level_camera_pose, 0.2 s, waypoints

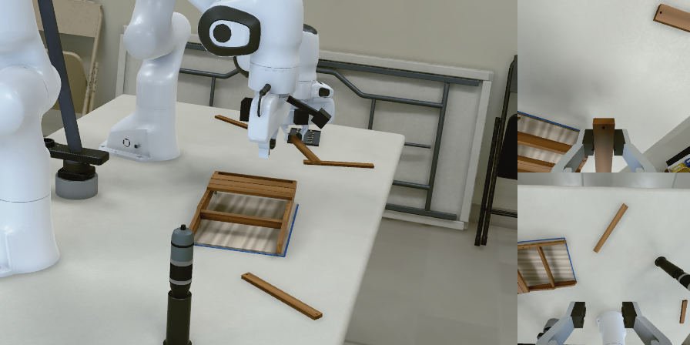R 52 460 1420, 0 100 1, -23 1 -97, 40. L 139 623 2025, 1 100 0, 96 -1 28, 20. Camera 751, 3 34 94, 100 -8 0
R513615605500600501477501403040 L535656756501600500596499528020

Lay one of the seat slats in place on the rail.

R512615592500600500477500403040 L534652747501600500600499503000
